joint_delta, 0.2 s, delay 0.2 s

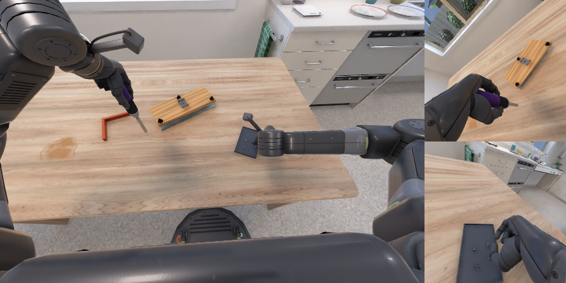R joints 77 52 -101 128 26 -94 141, 434 -222 35, 25 18 -95, 61 -79 2, 1, tips 18 35 106, 18 60 107, 6 43 74, -10 40 66, -22 39 60. L joints 85 48 -52 124 65 -115 69, 435 217 277, -8 5 -100, -98 -19 7, 23, tips 16 -28 124, 23 -66 125, 7 -66 124, -10 -43 56, -22 -42 51. Torso joints 243. Base. Head -3 53. Camera 108 -4 557, 53 -4 -85, -6 -100 1

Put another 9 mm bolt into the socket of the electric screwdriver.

R500500500500500500500501t500500500i500500500m500500500r500500500l500500500 L501499500499501499500485t502478492i498509497m499511496r500500500l500500500 B500500500
